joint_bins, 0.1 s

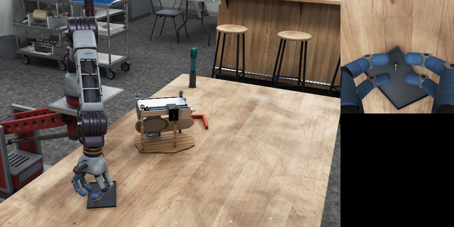R joints 52 56 75 -6 44 133, 714 -563 36, -1 -11 -99, -100 0 1, 21, tips 18 -19 130, 18 19 131, -18 19 131, -18 -19 131. Torso joints 380. Base. Camera 1390 -1491 825, -36 84 -40, 91 41 2

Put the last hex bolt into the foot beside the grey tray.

128 127 130 125 125 134 42 128 128 128 128 128 128 128 128 128 128 128 128 128 128 128 128
